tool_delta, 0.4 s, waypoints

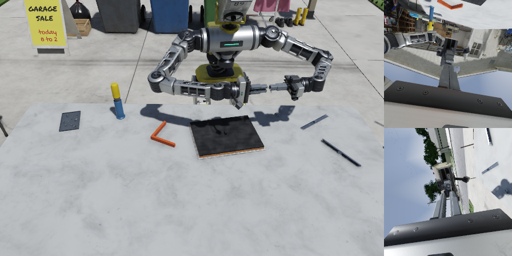R 319 709 1065, 99 -1 14, 0 100 1, 11. L 358 708 1073, -99 0 -14, 14 0 -99, 0. Base. Camera 978, 0 66 75, 100 0 0

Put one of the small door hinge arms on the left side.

R500500517501500500500 L500500500 B500500500
